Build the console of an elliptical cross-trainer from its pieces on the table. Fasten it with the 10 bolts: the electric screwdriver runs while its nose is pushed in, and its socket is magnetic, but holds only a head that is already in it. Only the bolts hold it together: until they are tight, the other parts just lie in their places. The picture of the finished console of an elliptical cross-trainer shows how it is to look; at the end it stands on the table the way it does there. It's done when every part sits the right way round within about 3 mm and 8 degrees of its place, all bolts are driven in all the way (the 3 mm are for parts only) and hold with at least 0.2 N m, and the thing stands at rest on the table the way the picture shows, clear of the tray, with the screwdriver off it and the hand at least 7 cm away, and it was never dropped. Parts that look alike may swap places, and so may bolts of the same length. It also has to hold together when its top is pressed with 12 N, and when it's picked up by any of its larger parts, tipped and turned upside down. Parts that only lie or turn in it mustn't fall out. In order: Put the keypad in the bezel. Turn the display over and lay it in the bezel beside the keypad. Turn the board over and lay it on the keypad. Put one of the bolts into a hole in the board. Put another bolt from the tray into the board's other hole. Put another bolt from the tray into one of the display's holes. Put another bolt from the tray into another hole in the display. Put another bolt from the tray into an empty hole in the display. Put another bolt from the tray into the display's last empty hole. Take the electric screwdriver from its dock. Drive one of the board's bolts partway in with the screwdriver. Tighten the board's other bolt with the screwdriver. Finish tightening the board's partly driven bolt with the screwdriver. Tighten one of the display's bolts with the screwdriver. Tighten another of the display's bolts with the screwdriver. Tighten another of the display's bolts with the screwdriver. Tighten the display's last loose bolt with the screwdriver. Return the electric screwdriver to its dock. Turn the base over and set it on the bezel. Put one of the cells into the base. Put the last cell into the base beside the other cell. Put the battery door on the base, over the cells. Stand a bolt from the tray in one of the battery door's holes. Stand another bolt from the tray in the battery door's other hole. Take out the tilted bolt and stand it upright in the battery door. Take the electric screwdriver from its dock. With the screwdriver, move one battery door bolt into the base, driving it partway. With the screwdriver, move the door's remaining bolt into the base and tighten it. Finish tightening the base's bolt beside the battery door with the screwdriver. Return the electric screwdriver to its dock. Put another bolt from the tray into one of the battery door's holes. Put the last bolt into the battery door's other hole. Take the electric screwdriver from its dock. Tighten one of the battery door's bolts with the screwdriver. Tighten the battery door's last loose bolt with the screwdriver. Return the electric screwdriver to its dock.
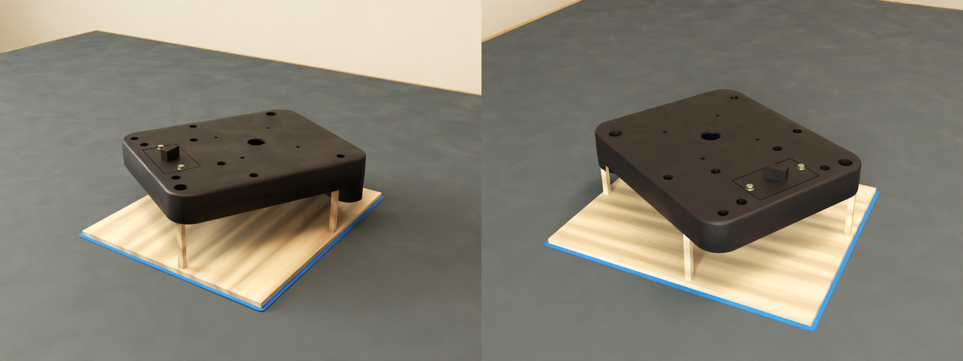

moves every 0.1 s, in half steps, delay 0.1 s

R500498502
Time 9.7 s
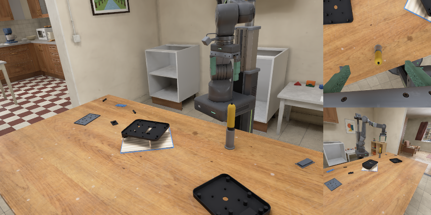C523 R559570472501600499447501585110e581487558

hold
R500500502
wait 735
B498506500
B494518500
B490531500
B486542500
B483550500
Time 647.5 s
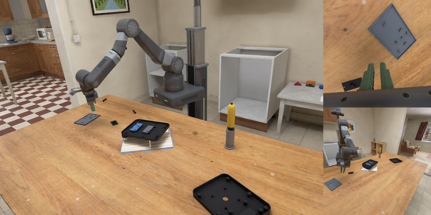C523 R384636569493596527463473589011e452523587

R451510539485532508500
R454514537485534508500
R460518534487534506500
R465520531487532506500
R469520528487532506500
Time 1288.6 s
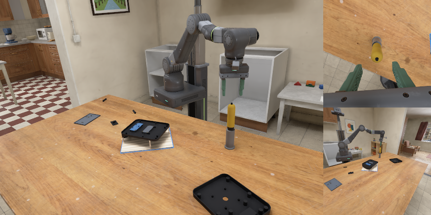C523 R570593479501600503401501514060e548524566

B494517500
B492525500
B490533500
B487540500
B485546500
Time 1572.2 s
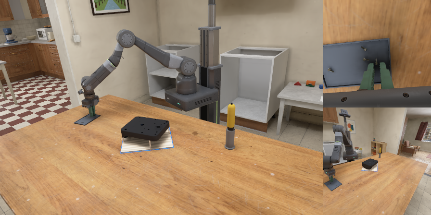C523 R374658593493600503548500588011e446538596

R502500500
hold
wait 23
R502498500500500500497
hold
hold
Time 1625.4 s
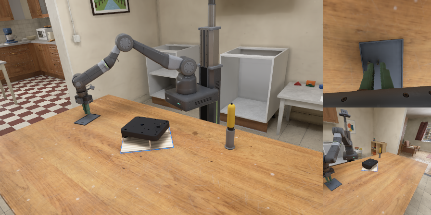C523 R366652591503600502588499453011e443544597

R497510493506532499500
R499510494504528499500
R499510494504520499500
R501510494502512500500
R504514499502506500500
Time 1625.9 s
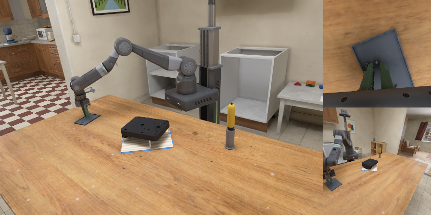C523 R365656589506600506572500430011e441549594

R504514501
R502508500
hold
hold
hold
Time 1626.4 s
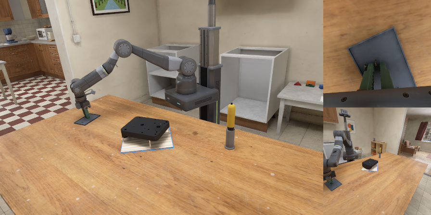C523 R366658589506600507570501428011e440551594

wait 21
R502500500500500500497
hold
hold
hold
R502502500500498500497
R502500500500498500497
hold
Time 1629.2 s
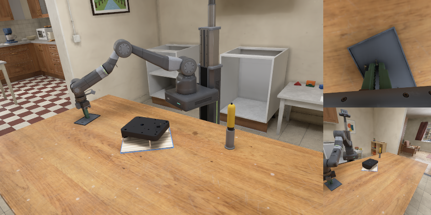C523 R366658589506600507570501429006e440551594

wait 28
R502496500
R504486501
R504478501
R502476498500496500500
R504480499502484498500
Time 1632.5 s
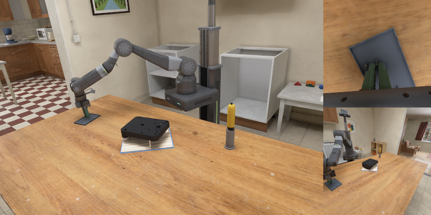C523 R366656589506600507570501429006e441549594

R507482497505472495500
R513478492505468493500
R520474487505466493500
R527468482507464495500
R534464475507464493500
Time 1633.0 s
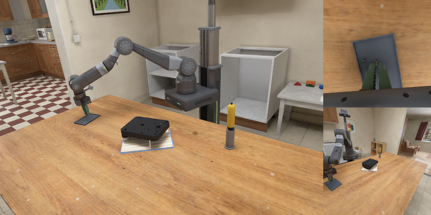C523 R368650587508599512586499449006e443546592

R532466475505464493500
R527472480505464493500
R525478482505464491500
R525480480505464491500
R528482478507464491500
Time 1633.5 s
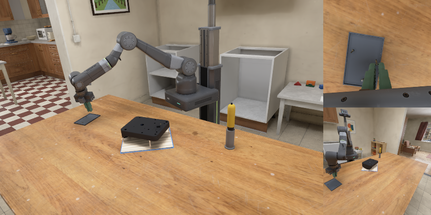C523 R376642581509597521598495481006e449540586

R529484480507464491500
R530486476505466491500
R530486474505466491500
R533488473505464491500
R532488475508464489500
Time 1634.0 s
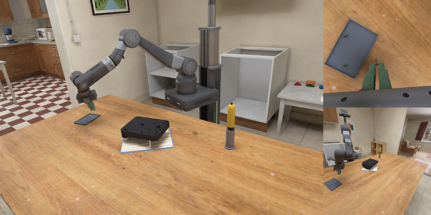C523 R384639574508595530598486515006e454536580

R535488473508466489500
R541492472506466489500
R540492474506466489500
R536492475508466489500
R534492475508466489500
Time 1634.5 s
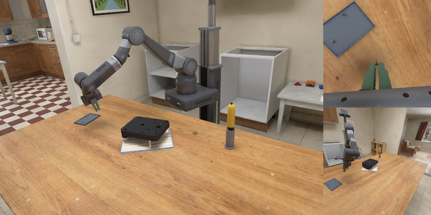C523 R394636567506592538585475546006e461532574

R532494475508466489500
R532494475508466489500
R532496475508466487500
R532496475508466487500
R534496475508466487500
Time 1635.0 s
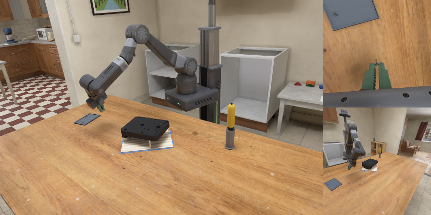C523 R403635559502588547562462569006e467530568

R536494477508466487500
R534492477508466487500
R534492477510468487500
R534492477510468487500
R536492477510468485500
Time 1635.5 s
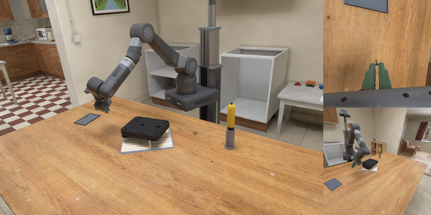C523 R412634552496584554532450581006e475529562

R536492477510468485500
R534496475510466485500
R535498473512468486500
R534496475512468486500
R534494477512468486500
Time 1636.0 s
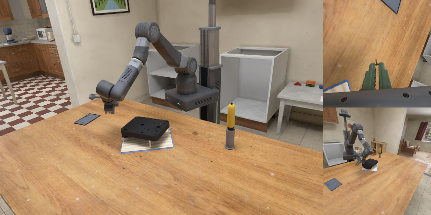C523 R422632545489579560498439579006e482528556

R534492477512468486500
R536494475512468486500
R535494473512470486500
R535494473514470486500
R532494475514470486500
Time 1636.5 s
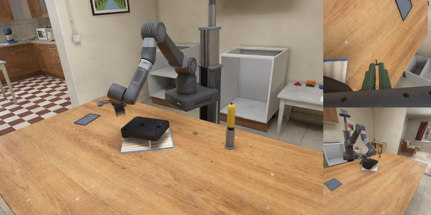C523 R431631538480574564466433566006e490528550

R532494477514470486500
R534494475514470486500
R536494473516470486500
R536494473516470486500
R536494475516470486500
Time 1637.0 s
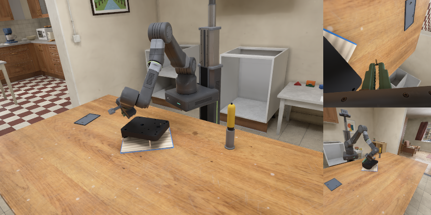C523 R441630530470567568440431541006e499530545

R536492477519470485500
R538494477519470485500
R536494477518472487500
R534494477518472487500
R534494477518472487500
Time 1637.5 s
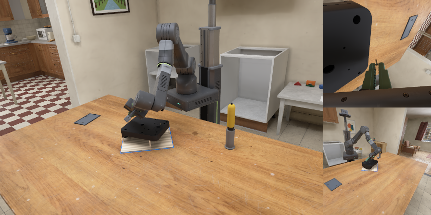C523 R451628523458560568423436510006e508531540

R536494479520472487500
R536494477522472487500
R535494473522472487500
R539492468520474487500
R546494465522474489500
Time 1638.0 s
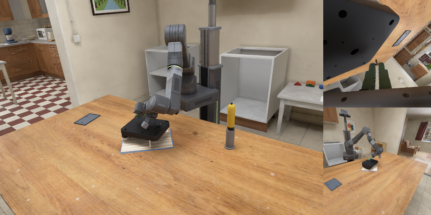C523 R460627515447553566418448476006e517533536

R546496467522474489500
R541498470524474488500
R535498473524474490500
R532500477524474490500
R529502480524474490500
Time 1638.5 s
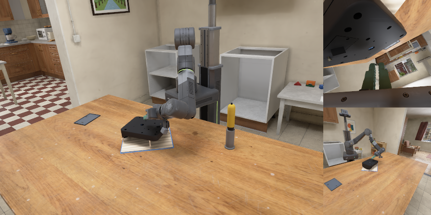C523 R472626506436545562423466445006e527537532

R525504480526474490500
R527508480526476492500
R532512479526476492500
R529516480523478493500
R522516487521482495500
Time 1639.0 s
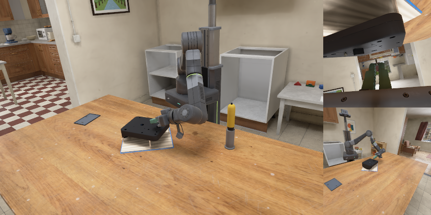C523 R480629499425537555438490423006e535542529

R515516494515488496500
R507516497
R502512500
hold
hold
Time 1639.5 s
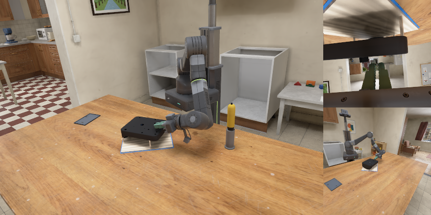C523 R484633497421533552445500416006e538547527

hold
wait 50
R498502502
R494504501
R493506503
R495506503
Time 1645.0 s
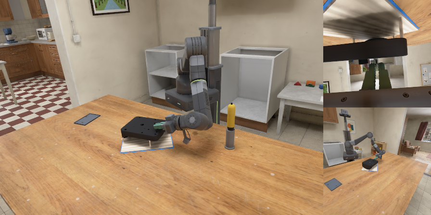C523 R483634497421533552445500417006e538547527

R500504502
hold
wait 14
R499500504
R499504504
R499508504
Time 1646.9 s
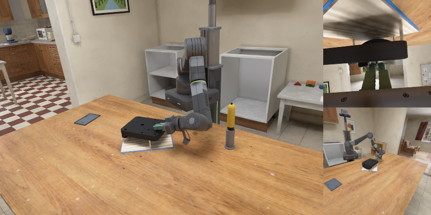C523 R483635497421533552445500417006e538548526

hold
hold
hold
R500502502500500498500
hold
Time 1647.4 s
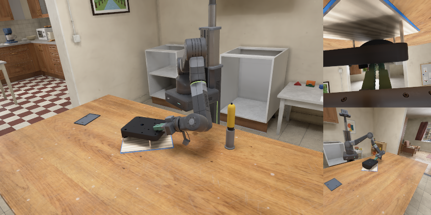C523 R483636497421532552445500417006e538549526

hold
hold
hold
hold
hold
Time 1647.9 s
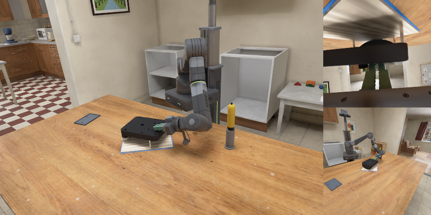C523 R483636497421533552445500416006e538549526

hold
hold
hold
hold
hold
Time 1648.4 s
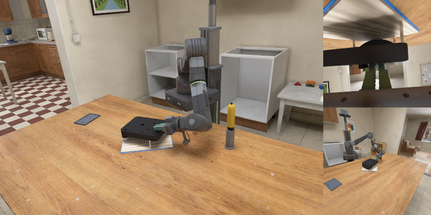C523 R483636497421533552445500416006e538549526

hold
hold
hold
hold
hold
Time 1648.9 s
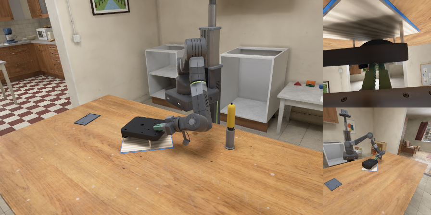C523 R483636497421533552445500417006e538549526

hold
hold
hold
hold
hold
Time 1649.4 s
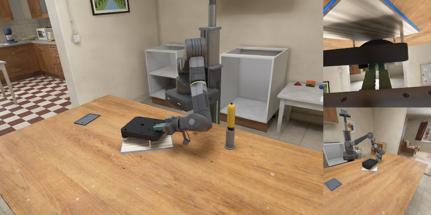C523 R483636497421533552445500417006e538549526

hold
hold
hold
hold
hold
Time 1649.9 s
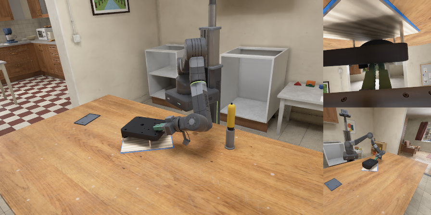C523 R483636497421533552445500417006e538549526

hold
hold
hold
hold
hold
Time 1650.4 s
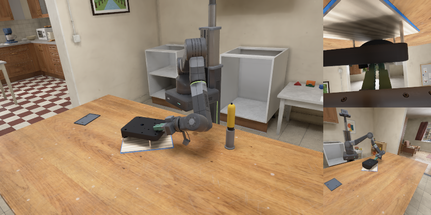C523 R483636497421533552445500417006e538549526

hold
hold
hold
hold
hold
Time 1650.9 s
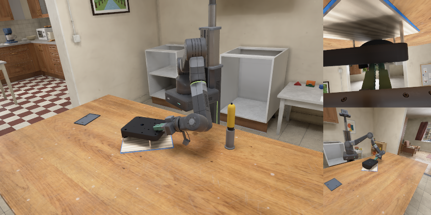C523 R483636497421533552445500417006e538549526

hold
hold
hold
hold
hold
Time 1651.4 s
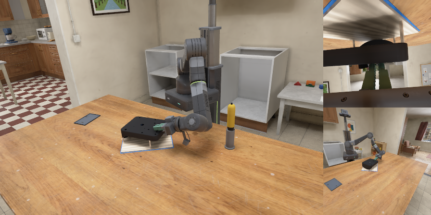C523 R483636497421533552445500416006e538549526

hold
R498498500
R498500500
R500502502
hold
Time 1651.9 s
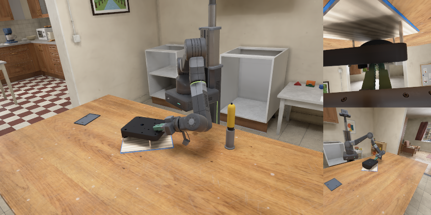C523 R482636497421533552445501417006e537549526

hold
hold
hold
hold
hold
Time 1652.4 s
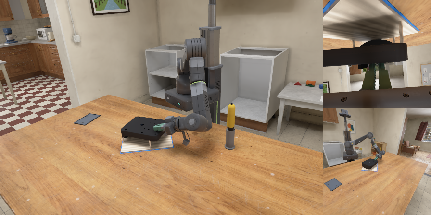C523 R482636497421533552445500417006e538549526

hold
hold
hold
hold
R500502502
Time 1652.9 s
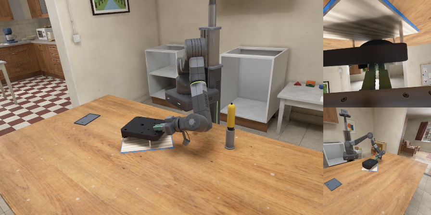C523 R482636497421533552445501416006e538549526

hold
hold
hold
hold
hold
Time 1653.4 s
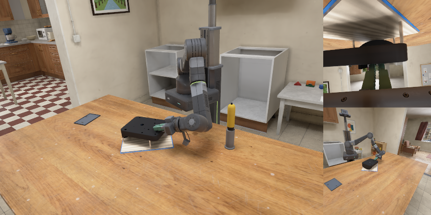C523 R482636497421533552445501417006e538549526

hold
hold
hold
hold
hold
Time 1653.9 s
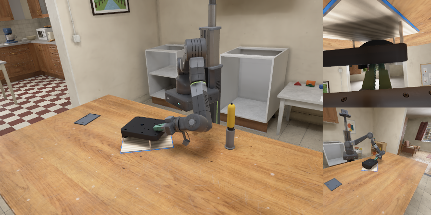C523 R482636497421533552445501417006e538549526

hold
hold
hold
hold
hold
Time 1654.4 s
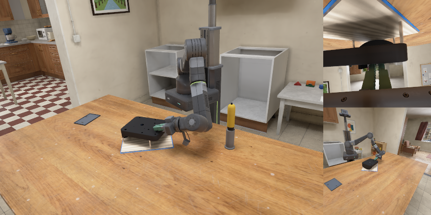C523 R482636497421533552445501417006e538549526

hold
hold
hold
hold
hold
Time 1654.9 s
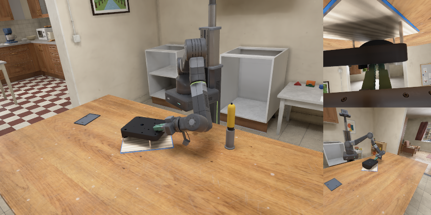C523 R482636497421533552445500417006e538549526

hold
hold
hold
hold
hold
